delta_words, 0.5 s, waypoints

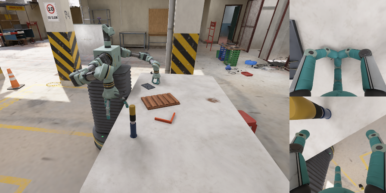R -189 496 776, 7 100 2, -95 7 -31, 142, tips 0 -81 146, 71 41 147, -70 41 146. L 138 703 1647, 5 99 12, 37 -13 92, 0, tips 0 8 131, 7 -4 131, -7 -4 131. Base. Camera 702, 0 47 88, 100 0 0

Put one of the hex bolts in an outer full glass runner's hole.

R right 24 down 1 away 54 tipaway 2 cw 4 tipleft 1 close 12t500510501i493495501m507495501 L right 1 up 21 near 2 tipnear 2 tipleft 1t500498499i497501499m503501499 B500500500
